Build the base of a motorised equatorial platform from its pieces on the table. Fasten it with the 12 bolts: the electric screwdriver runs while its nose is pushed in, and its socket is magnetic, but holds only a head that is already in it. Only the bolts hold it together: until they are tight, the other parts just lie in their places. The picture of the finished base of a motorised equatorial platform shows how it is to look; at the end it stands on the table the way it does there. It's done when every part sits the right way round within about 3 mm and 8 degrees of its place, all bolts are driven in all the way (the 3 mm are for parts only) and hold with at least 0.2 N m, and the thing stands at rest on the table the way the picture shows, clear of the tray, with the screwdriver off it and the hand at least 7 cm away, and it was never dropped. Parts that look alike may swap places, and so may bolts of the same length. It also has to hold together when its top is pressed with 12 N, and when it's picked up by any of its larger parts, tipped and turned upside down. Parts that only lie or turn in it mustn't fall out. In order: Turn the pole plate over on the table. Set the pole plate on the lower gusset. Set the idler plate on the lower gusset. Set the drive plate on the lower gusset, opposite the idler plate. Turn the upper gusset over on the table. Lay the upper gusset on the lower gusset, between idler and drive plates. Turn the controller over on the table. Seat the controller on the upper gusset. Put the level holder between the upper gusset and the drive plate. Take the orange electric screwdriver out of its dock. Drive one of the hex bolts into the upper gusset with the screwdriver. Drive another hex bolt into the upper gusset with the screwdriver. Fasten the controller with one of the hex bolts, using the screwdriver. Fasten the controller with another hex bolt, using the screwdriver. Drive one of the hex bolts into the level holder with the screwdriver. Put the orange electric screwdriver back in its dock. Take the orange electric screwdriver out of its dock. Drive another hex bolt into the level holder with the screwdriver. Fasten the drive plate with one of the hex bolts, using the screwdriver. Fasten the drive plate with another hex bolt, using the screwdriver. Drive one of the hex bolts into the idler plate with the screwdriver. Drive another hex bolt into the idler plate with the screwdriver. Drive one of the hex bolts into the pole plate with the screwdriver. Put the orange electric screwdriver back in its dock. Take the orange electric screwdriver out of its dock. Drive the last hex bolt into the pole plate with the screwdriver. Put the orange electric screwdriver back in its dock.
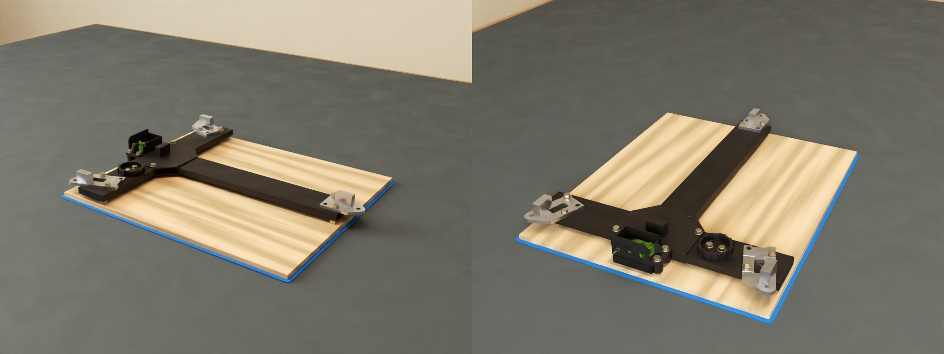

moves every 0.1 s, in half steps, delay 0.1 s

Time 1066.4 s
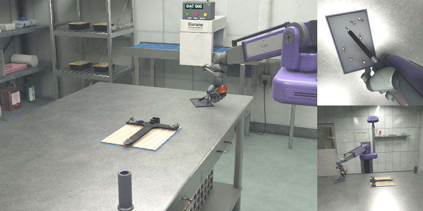C516 R565652788445556438546582534000t536565602i519532574m505529574r492525570l479527569e593593785

R487498519
R485498520
R485498520i501499497
R486496518m500499499
R496496515500494500500
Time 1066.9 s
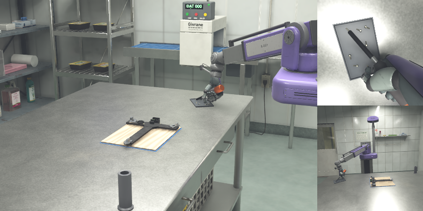C516 R562652793445556438546582534000t536565602i519532573m505529574r492525570l479527569e590594791

R508498512500486500500
R519498511502482499500
R523498511501480497500
R521498512499478498500
R519498513500476500500m500500499
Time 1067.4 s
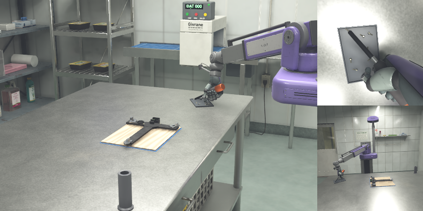C516 R564652797453556432541582540000t536565602i519532574m505528574r492525570l479527569e590594796

R519498513502476499500
R519498513501478497500
R516496515499478498500
R514496515500478500500
R515498517502478499500m500501499
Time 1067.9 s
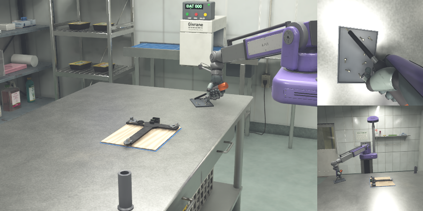C516 R570652800469556423532582547000t536565602i519532574m505528574r492525570l479527569e590594802

R515498517502478499500t498502499
R513496518501478497500
R511496519501478497500
R509498520502478499500
R507498519500478500500
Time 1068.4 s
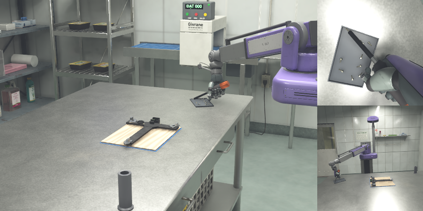C516 R574652805486556418521582553000t536565602i519532574m505529574r492525570l479527569e588594808

R504498514500484500500m500500499l503501482
R500498509502490499500
hold
hold
R504496498t498503498
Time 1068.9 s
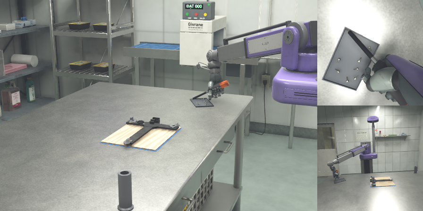C516 R575652809496556417514582555000t536565602i519532574m505529574r492525570l479527569e587594812

R505494497
R507492497m500499499
R507492497i501498496
hold
R502496499
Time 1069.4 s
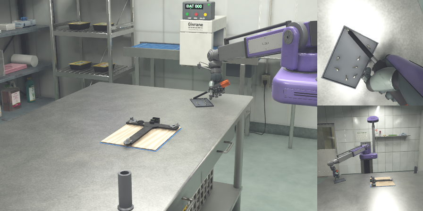C516 R576651808496556417514582555000t536565601i519531574m505529574r492525570l479527569e588594811

Rl504501482
hold
Rm500500499
hold
Ri500499496
hold
Rm500501499
Rt498502499
hold
hold
Ri501500497
hold
hold
Rm500500499
hold
hold
hold
Rt498503499m500499499
Rr500503483l503500482
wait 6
Rl504501482
Ri501499497m500500499
hold
hold
hold
Rm500501499
hold
hold
Ri501499496
hold
hold
hold
hold
hold
Rm500500498
hold
hold
Rm500499499
hold
hold
Ri500498496l503501482
hold
hold
hold
hold
hold
Ri501499496
Rm501500499
hold
Rm500501499
hold
hold
hold
Ri501500497
hold
Rm500500499
Rt498502499
hold
Rl504501482
Rm500499499
hold
hold
hold
hold
hold
Ri501499496
hold
hold
R502496499501498502500
R505500506502492504500
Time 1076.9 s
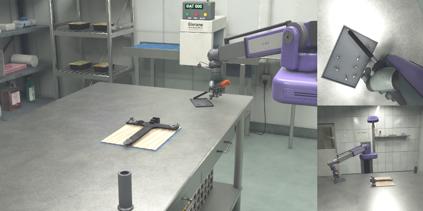C516 R576651808496556417514582555000t536565602i519532573m506528574r492525570l479527569e588593811

R510502515503486505500m500500498
R512504521503482505500l503501482
R512504521503480505500
R504504509503488505500
R496504497501502502500t498503498m500501499
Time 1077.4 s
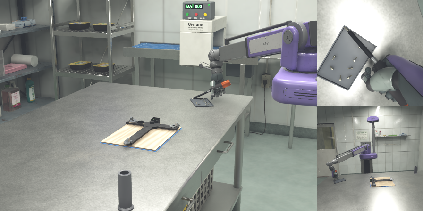C516 R579652812504556417503583556000t536565602i519532573m506529574r492525570l479527569e589595815

R495502494i500499496
R496502495
hold
R498498501
R498498501502500499500m500500499
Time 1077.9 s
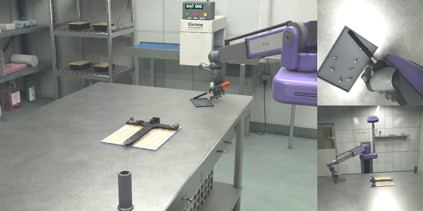C516 R578654812503556417503583556000t536565601i519532573m506529574r492525570l479527569e589596815

R496498500i501499497
R494496496496504500500t498502499
R495492494487508502500
R496492495481510502500m500499499
R494490496479510501500
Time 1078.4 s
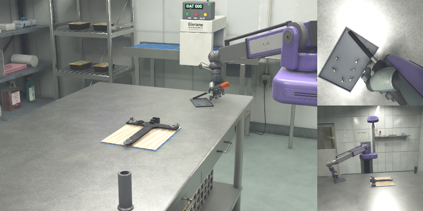C516 R577653811500553415503585553000t536565601i519531574m506529574r492525570l479527569e589596816

R494490496479508501500
R494490496479508501500
R495490498479510501500
R494492496479510503500
R494492496479510503500
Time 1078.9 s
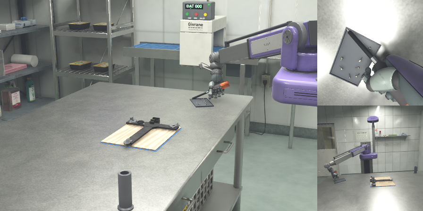C516 R575650810490535407505594535000t536565601i519531574m506528574r492525570l479527569e591600823

R494492496479510501500
R493492499480508501500
R493492499480508501500m500500499l504501482
R496492500487506500500
R498492501
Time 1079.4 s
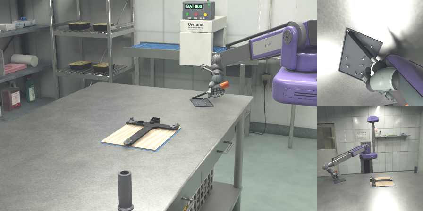C516 R573648809481518403505598517000t536565601i519531574m506528574r492525570l479527569e593604829

R498492501t499503499
R501492502m500501499
R504492500
R508494498
R510496498
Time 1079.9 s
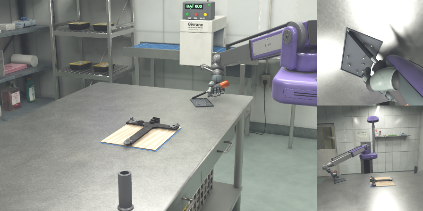C516 R573646809480515403505599514000t536565602i519531574m506529574r492525570l479527569e593604830

R510496498
hold
hold
Rm500500499
Rt498503498
hold
